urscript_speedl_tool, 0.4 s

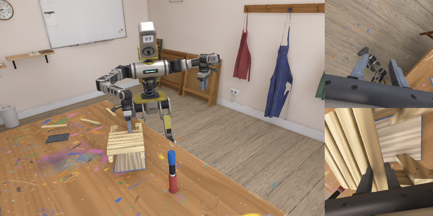R -232 691 1201, 6 94 -33, -11 33 94, 27. L 256 585 1560, 0 100 0, -58 0 -82, 46. Base. Camera 868, -3 42 91, 100 6 0

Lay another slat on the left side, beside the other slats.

speedl(in_tool([0.000, 0.000, -0.005, 0.00, -0.01, 0.00]), a=5) # right
rq_move(169) # right
speedl(in_tool([0.000, 0.000, 0.000, 0.00, 0.00, 0.00]), a=5) # left
rq_move(149) # left
set_base([0.000, 0.000, 0.000])
